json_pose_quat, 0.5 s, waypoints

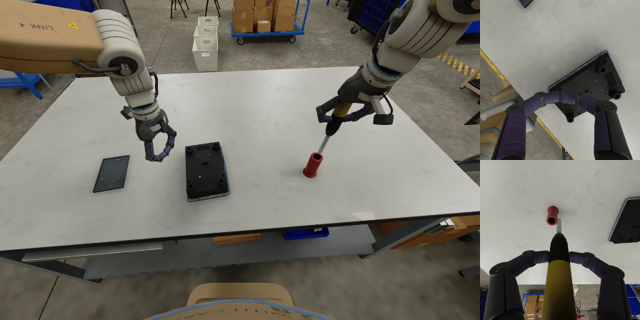R 483 -234 264, 32 7 -94, -10 99 4, 23, tips 0 -21 130, 0 18 131. L 473 210 150, 0 0 -100, 93 -37 0, 0, tips 0 6 129, 0 -6 130. Base. Head 0 50. Camera 104 -4 573, 64 0 -77, 0 -100 0
{"right": {"position": [0.483, -0.234, 0.264], "rotation": [0.164, -0.045, 0.985, 0.026], "gripper": 0.023, "thumb": [0.000, -0.021, 0.130], "index": [0.000, 0.018, 0.131]}, "left": {"position": [0.473, 0.210, 0.150], "rotation": [0.001, -0.827, -0.563, 0.002], "gripper": 0.000, "thumb": [0.000, 0.006, 0.129], "index": [0.000, -0.006, 0.130]}, "base": [0.000, 0.000, 0.000], "head": [0.001, 0.873]}

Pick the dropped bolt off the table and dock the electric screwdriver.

{"right": {"position": [0.482, -0.232, 0.266], "rotation": [0.165, -0.046, 0.985, 0.026], "gripper": 0.008, "thumb": [0.000, -0.002, 0.118], "index": [0.000, -0.010, 0.110]}, "left": {"position": [0.472, 0.212, 0.150], "gripper": 0.001, "thumb": [0.000, 0.002, 0.126], "index": [0.000, -0.003, 0.129]}, "base": [0.025, -0.058, 0.085]}
